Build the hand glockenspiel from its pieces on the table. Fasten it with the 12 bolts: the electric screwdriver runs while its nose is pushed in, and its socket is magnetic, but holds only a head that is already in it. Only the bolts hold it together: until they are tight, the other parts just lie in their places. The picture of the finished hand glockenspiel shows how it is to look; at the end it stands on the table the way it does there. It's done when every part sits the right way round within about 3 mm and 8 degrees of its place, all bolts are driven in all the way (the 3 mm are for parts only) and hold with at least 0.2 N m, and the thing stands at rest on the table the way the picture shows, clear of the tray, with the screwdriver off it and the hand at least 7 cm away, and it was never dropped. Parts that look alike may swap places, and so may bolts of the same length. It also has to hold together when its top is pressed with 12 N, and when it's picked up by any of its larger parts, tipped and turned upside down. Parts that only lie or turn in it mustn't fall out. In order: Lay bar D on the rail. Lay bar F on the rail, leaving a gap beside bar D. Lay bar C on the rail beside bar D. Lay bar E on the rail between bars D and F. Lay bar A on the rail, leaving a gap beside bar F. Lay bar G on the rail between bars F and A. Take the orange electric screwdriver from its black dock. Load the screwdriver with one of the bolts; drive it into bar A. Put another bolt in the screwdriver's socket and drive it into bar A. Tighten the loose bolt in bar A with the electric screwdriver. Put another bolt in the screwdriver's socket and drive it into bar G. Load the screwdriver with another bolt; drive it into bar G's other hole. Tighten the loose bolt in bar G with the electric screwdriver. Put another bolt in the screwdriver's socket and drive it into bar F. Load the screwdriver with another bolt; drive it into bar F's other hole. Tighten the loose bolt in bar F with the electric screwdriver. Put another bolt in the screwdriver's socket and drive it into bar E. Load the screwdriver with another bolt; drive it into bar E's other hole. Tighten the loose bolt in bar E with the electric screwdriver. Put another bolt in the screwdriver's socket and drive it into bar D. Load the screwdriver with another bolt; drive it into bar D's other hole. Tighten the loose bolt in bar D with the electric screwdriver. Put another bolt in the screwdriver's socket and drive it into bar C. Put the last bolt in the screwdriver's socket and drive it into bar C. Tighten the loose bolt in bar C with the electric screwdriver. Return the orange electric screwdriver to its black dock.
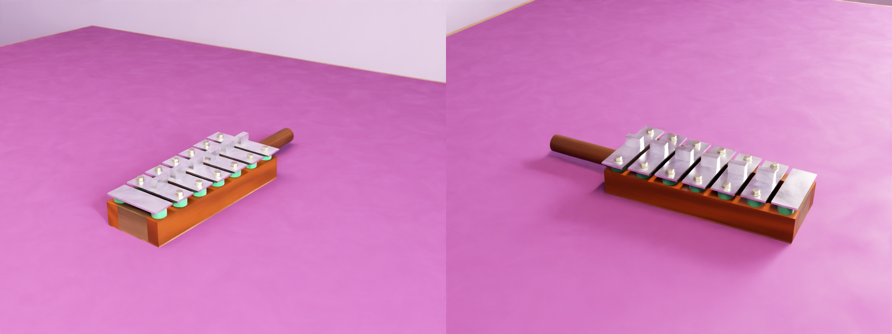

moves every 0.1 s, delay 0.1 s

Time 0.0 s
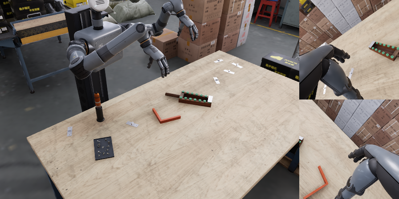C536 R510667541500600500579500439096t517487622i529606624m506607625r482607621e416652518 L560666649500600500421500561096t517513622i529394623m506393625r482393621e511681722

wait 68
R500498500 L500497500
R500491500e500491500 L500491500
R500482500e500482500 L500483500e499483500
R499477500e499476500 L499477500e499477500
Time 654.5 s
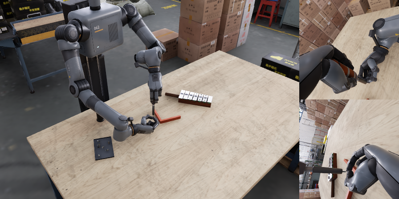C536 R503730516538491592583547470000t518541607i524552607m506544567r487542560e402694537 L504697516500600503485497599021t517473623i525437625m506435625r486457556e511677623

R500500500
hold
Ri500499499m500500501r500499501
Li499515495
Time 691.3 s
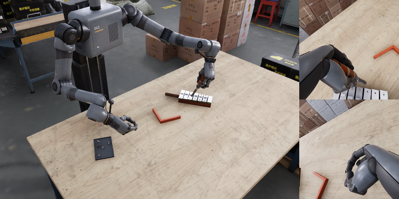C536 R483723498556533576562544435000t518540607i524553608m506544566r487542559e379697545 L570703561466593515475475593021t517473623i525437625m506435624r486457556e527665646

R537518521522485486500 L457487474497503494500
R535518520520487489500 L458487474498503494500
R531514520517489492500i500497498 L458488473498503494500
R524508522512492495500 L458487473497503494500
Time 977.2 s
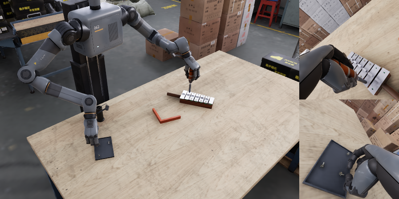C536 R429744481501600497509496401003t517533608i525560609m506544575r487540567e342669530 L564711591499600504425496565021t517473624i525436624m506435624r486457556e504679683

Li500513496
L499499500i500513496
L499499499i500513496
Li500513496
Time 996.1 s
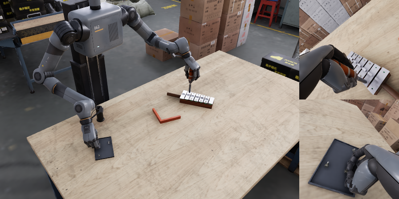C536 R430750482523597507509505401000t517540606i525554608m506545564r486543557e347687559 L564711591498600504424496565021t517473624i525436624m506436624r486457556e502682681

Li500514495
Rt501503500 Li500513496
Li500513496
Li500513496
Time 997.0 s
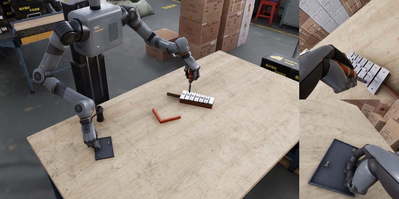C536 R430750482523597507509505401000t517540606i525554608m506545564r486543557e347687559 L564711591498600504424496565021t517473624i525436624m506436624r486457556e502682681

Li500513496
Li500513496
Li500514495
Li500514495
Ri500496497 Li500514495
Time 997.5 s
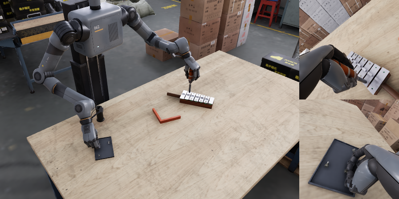C536 R430750482523597507509505401000t517540606i525554608m506545564r486543557e347687559 L564711591498600504424496565021t517473624i525436624m506436624r486457556e502682681

R500502500 L499500500i500513496
Rt502502499 L499501500i500513496
R500501500 L503501498502500504500i500513496
L509502496504500509500i500514495
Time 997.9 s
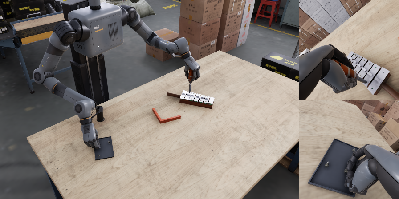C536 R430750482523597507509505401000t518540606i525554608m506545564r486543557e347687559 L564711591498600504425496565021t517473624i525436624m506436624r486457556e503682680

L514503494505500512500i500514495
R501500500 L516503493506500514500i500513495
R501498500t501503500 L517504493506500515500i500513496m499516493
R501496500 L517504493506500515500i500513496
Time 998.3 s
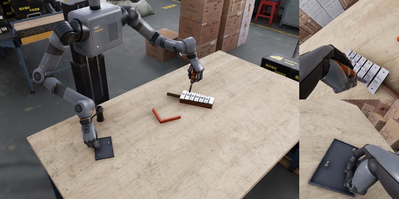C536 R430750482523597507509505401000t518540606i525554608m506545564r486543557e347687559 L569712589479597512427477564021t517474624i525437623m506436624r486457556e513678669

R501491499 L517505493506500515500i500512496
R502485499 L516506494505500514500i500512496
R507480498501499498500 L513505495504500511500i500512496
R514477496503498496500 L509503496504500508500i500512496
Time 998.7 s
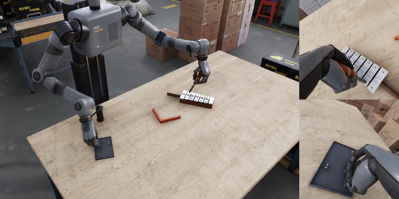C536 R431745482524597507509505401000t518540607i525554608m506545564r486543557e346686558 L575713586459589519435456562021t517474624i525437624m506436624r486457556e521673657

R522473494505496494500 L505500498i500513495
R529470492506495492500 L502496499501500501500i500513496
R533467491507495491500e511498470 L498492501499500498500i500513496
R535467491508495491500 L496490502498500495500i500513496
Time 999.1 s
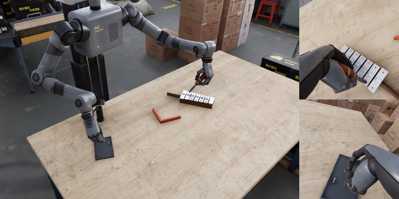C536 R442733479533593516516512402000t518540607i525554608m506545564r486543557e349686547 L577713586454586522437451560021t517473624i525436624m506435624r486457556e522672655

R537468493509494490500 L495488502498500495500i500513496
R539472496510493489500t501502499 L496484500i500513496
R542477499512492487500 L492483494499502499500i500514496
R543482501515491485500 L485483485499504498500i500514496
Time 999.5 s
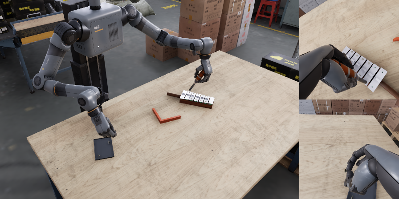C536 R459719478544583533528522407000t518540607i525554608m506545564r486543557e359686536 L575708586459589520435456562021t517473624i525436624m506435624r486457556e521672658

R544489506517489484500 L476483477499507496500i500513495
R545495510518488483500 L470481472498508495500i500513495
R545500513520488483500 L467480469497509495500i500513495
R544504516522489484500 L466481469497510496500i500513496
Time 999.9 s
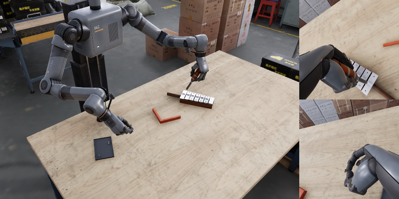C536 R479714482553559561550536421000t518540607i525554608m506545564r486543557e373688528 L564700575467592521439462569021t517473624i525436624m506435624r486457556e521674655

R540510521523489485500 L466482469497510496500i500513496
R535517527523488486500 L466482468496510495500i500513496
R526523533522489488500 L464483468496510495500i500514496
R517528537520490490500 L464485469496509496500i500514496
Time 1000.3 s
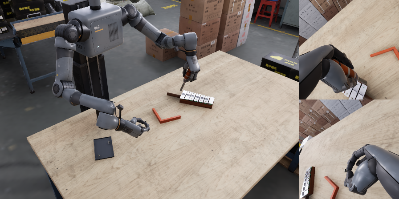C536 R496718493549521585572546447000t518540607i525554608m506545564r486543557e390690527 L550693561477595521448470580021t517473624i525436624m506435624r486457556e520674648

R510528536516492492500 L464486469495510496500i500513495
R507522532513494494500 L465488468495510496500i500513495
R506514529509495496500 L464490468496510496500i500513495
R507505526505497498500 L463492468496510496500i500513496
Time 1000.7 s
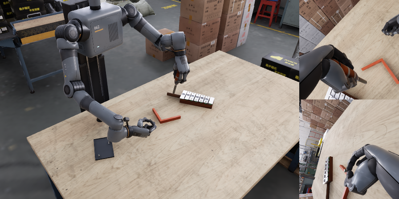C536 R500728508539495592582547467000t518540607i525554608m506545564r486543557e399692532 L534687547486598517459478589021t517473624i525436624m506435624r486457556e519674639

R507500521 L463493467495510496500i500513496
R506497517501500500500 L464494467494510496500i500513496
R504497511 L464496468494510496500i500513496
L465497468494510496500i500513496
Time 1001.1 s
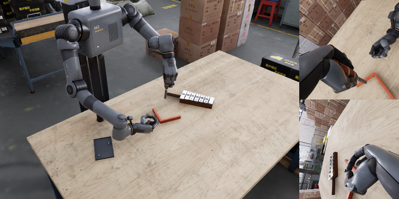C536 R503727517538492592583547470000t518540607i525554608m506545564r486543557e399694536 L519685532495599512472487595021t517473624i525436624m506435624r486457556e517674629

L468499471495509497500i500513495
L473502477496508498500i500513495
L482506485497505499500i500513496
L492510493498502499500i500513496
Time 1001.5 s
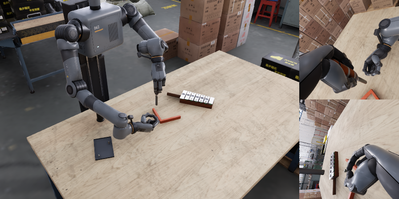C536 R504727517538492592583547470000t518540607i525554608m506545564r486543557e399694536 L506686520501600506485494599021t517473624i525436624m506435624r486457556e514674622

L498508499i500513496
L500503501i500513496
Li500513496
Li500513496
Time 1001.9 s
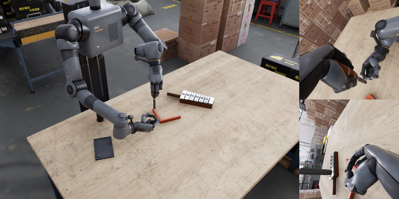C536 R504727517538492592583547470000t518540607i525554608m506545564r486543557e399694536 L505689519502600505485496599021t517473624i525436624m506435624r486457556e513675623

Li500513495
Li500513495
Li500513496
Li500513496
Li500513496
Li500513496
Li500513496
Li500513496
Li500513495
Li500513495
Li500513496
Li500513496
Li500513496
Li500513496
Li500513496
Li500513496
Li500513495
Li500513495
Li500513496
Li500513496
Li500513496
Li500513496
Li500513496
Li500513496
Li500513496
Rt500502500 L499500499i500513495
L498504497500501501500i500513495
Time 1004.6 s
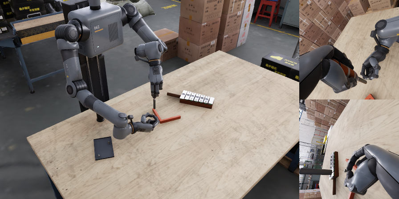C536 R504727517538492592583547470000t518540607i525554608m506545564r486543557e399694536 L505689519501600505485496599021t517473624i525436624m506435624r486457556e513675623

L497507494i500513496
L497509492499500501500i500513496
L497509493i500513496
L498509496i500513496
